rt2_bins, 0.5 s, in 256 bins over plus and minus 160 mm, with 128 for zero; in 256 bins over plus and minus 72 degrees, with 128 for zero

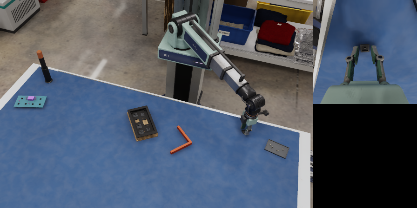R 456 491 25, -1 0 -100, 81 59 -1, 33. Base. Camera 1594 343 1390, -63 -21 -75, -33 95 1

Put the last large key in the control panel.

0 128 128 125 128 128 128 212 128 128 128
